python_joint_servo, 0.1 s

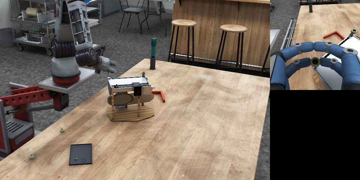R joints 41 24 126 43 82 -67, 624 -60 246, 2 88 -47, 100 -3 0, 0, tips 18 -8 130, 18 4 130, -18 16 130, -18 -16 130. Torso joints 380. Base. Camera 1390 -1491 825, -36 84 -40, 91 41 2
arm.servo_j([0.713, 0.416, 2.203, 0.759, 1.438, -1.167])
arm.gripper.move(0.000)
arm.move_thumb(0.018, -0.008, 0.130)
arm.move_index(0.018, 0.004, 0.130)
arm.move_middle(-0.018, 0.016, 0.130)
arm.move_ring(-0.018, -0.016, 0.130)
torso.move(0.380)
base.move(0.000, 0.000, 0.000)

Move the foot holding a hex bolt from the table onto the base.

arm.servo_j([0.683, 0.406, 2.227, 0.767, 1.425, -1.174])
arm.move_thumb(0.018, -0.006, 0.129)
arm.move_index(0.018, 0.001, 0.129)
arm.move_middle(-0.018, 0.012, 0.129)
arm.move_ring(-0.018, -0.012, 0.129)
